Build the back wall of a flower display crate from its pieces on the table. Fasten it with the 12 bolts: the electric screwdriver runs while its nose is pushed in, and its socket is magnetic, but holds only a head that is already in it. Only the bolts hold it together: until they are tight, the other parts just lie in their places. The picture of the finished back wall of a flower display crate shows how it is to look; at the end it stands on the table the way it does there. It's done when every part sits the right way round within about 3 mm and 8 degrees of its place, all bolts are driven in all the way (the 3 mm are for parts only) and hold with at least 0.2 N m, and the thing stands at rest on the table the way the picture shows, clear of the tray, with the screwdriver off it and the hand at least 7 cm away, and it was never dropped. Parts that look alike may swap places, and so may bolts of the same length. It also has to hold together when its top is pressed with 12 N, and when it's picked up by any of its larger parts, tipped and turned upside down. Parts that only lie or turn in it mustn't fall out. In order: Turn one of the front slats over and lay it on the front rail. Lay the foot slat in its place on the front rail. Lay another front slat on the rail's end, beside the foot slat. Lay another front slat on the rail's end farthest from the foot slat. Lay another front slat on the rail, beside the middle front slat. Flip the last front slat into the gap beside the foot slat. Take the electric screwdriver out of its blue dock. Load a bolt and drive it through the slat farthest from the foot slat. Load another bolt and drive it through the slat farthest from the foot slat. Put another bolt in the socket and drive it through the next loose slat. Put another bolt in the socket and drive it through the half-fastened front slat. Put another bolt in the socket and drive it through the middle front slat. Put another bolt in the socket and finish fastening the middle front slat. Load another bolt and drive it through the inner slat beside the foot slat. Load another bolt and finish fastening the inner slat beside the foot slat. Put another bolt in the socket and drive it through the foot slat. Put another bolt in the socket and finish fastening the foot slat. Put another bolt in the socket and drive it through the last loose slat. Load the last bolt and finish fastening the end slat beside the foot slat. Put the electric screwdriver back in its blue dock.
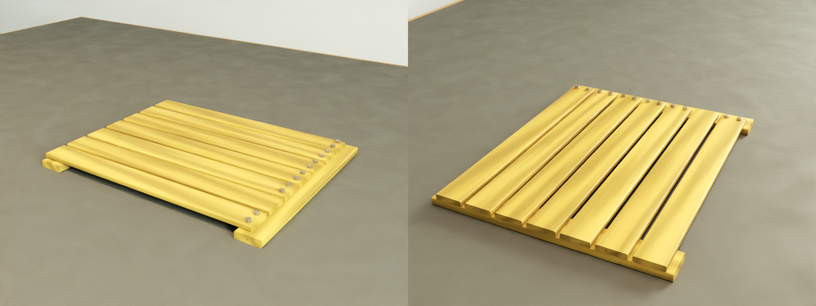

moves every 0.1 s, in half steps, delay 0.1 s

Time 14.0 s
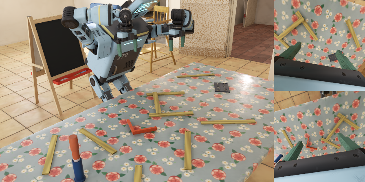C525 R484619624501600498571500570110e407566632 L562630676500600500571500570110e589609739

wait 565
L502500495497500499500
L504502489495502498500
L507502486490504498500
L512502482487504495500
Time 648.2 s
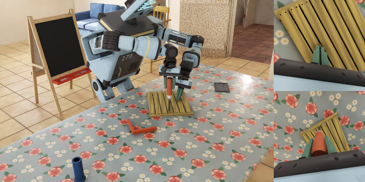C525 R541661593501600502404500527034e466588584 L558699630473590467424501565002e601634717

R505474502502500499500 L502502499
R514468507505500496500 L503496501
R528462514509500492500 L505488498497500503500
R550460524518500486500 L516476491489500509500
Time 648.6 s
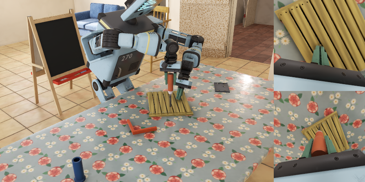C525 R543655594503600505404502527034e466587584 L558699630473590467424501565002e601634717

R569464533523500479500 L530472484479500518500
R584468537528500475500 L551468473469500529500
R585472539529500476500 L564468467461500535500
R572480534523500479500 L570470465457500536500
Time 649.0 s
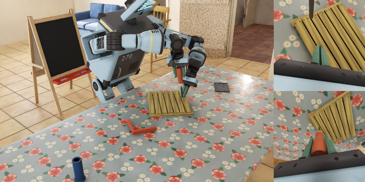C525 R561647603520595525405513528034e473592586 L569691624456574449424499565002e603639727

R553490527517500484500 L565474469460498533500
R531496517511500491500 L548480479469498524500
R515500509507500495500 L529488487480498515500
L512494493490500507500
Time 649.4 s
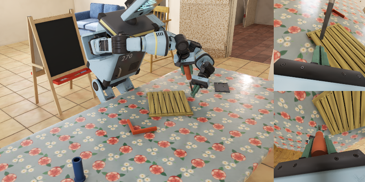C525 R569646607528590534406518530034e477596587 L580687620445551434423500564002e600649731

R500500500
hold
hold
hold
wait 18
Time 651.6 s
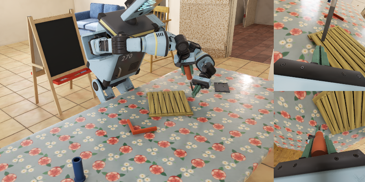C525 R569646607528590534406518530034e477596587 L580687619444550433423500564002e599650731

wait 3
R500504500
R501510497
R501514497
R502510499
R503508501
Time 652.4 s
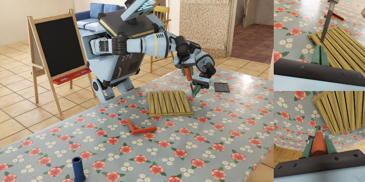C525 R569649606528590534406518530034e477597587 L580687619444550433423500564002e599650731

R501508502
R502508504
R502506504
R504508505
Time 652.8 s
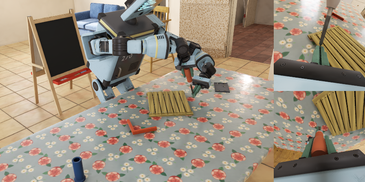C525 R570651607528590534406518530034e478598587 L580687619444550433423500564002e599650731

R504514505 L500498500
R503516507 L500496500500500500509
L497496499
hold
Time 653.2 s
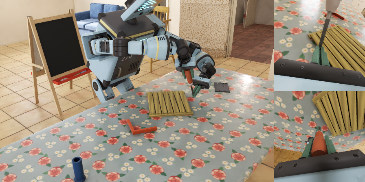C525 R570652608528590534406518530034e478599587 L580688619445551434423500564003e600650731

R503504501
hold
R501506502
R498502501
